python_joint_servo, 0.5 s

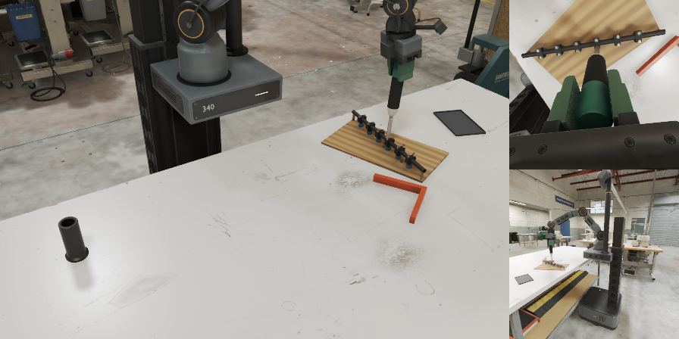R joints -39 35 86 9 52 132, 468 357 243, 2 19 -98, 99 -16 -1, 30. Torso joints 525. Base. Camera 1267 -544 732, -71 42 -57, 51 86 -1
arm.servo_j([-0.675, 0.606, 1.495, 0.159, 0.908, 2.311])
arm.gripper.move(0.030)
torso.move(0.525)
base.move(0.000, 0.000, 0.000)

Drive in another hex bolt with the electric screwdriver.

arm.servo_j([-0.675, 0.613, 1.498, 0.158, 0.899, 2.310])
arm.gripper.move(0.000)
